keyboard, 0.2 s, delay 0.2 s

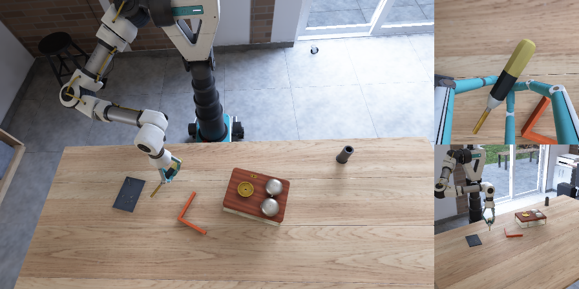R -287 982 424, 0 100 -1, 84 0 -55, 19, tips 0 -23 199, 5 11 195, -5 11 195. Base. Camera 1808, -8 86 50, 100 9 0

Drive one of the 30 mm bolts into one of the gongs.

> a13 f1 s12 k3 e11 j1 x1
